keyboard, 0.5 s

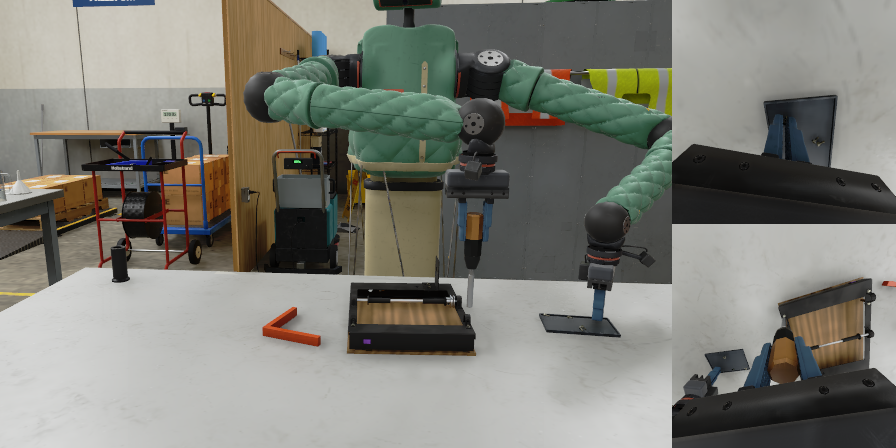R 261 238 1005, 0 100 2, -99 0 11, 31. L 580 452 1137, 1 100 0, -49 0 -87, 6. Camera 475, 0 21 98, 100 0 0

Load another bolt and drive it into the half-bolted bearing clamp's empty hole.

R> x10 L> a4 f6 x6
